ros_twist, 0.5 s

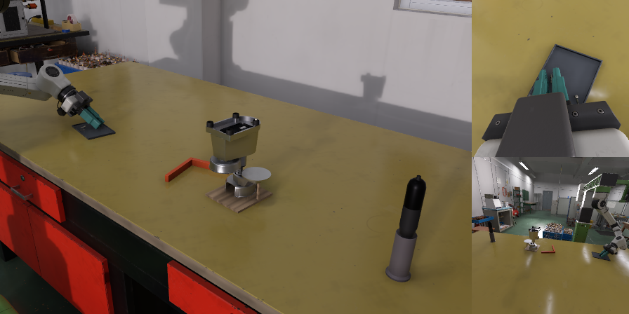R 637 38 782, 33 -69 -64, -91 -42 0, 11. Base. Camera -122 -1290 1346, 67 61 -43, 67 -74 2

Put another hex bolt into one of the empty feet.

twist: {linear: {x: 0.000, y: 0.000, z: 0.000}, angular: {x: 0.00, y: 0.00, z: 0.00}}
gripper: {position: 0.000}
cmd_vel: {linear: {x: 0.000, y: 0.000}, angular: {z: 0.000}}
